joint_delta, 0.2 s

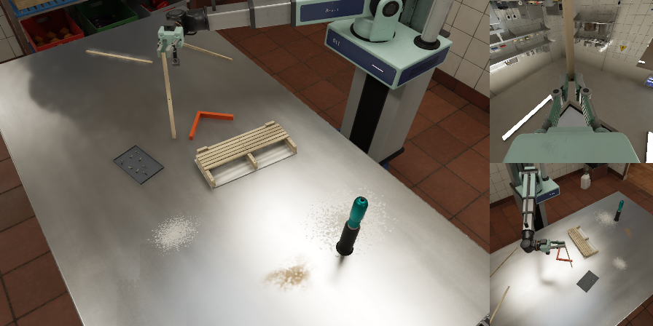R joints 29 85 119 122 99 -83 -96, 797 -162 311, 61 78 14, -79 61 0, 11. Torso joints 605. Base. Camera 1203 821 987, -38 -54 -75, -82 58 0

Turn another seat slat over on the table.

R486477502502547507471497
